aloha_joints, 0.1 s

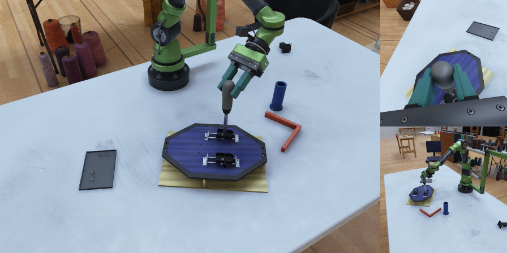R joints -31 21 -14 100 -77 86 -91, 441 -27 237, 23 -78 -59, -96 -28 0, 34. Camera 1015 -469 768, -64 36 -68, 49 87 -1
[-0.545, 0.367, -0.242, 1.737, -1.351, 1.494, -1.589, 0.37]

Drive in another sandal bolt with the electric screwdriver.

[-0.541, 0.365, -0.243, 1.743, -1.351, 1.484, -1.580, 0.26]
